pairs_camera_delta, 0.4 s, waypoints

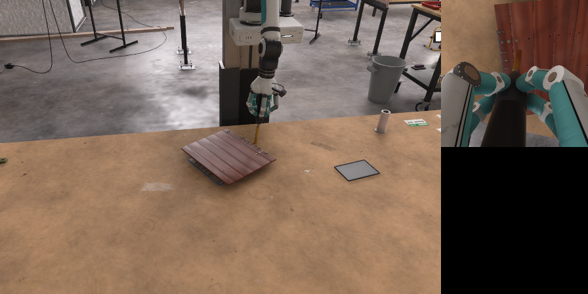R 157 -133 1365, -9 87 49, -94 -24 26, 27, tips 0 -21 144, 17 -6 143, 11 16 144, -15 18 145, -24 -8 146. Base. Camera 864, 0 -83 -56

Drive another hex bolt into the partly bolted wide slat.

position x=+7 y=-15 z=+21 rotation rx=+0.1 ry=-36.1 rz=-11.7 grip=-14 thumb thumb_x=-2 thumb_y=+18 thumb_z=-11 index index_x=-18 index_y=+12 index_z=-13 middle middle_x=-15 middle_y=-19 middle_z=-15 ring ring_x=+20 ring_y=-28 ring_z=-24 little little_x=+36 little_y=+10 little_z=-27 | base forward=+0 left=+0 turn_left=+0.0
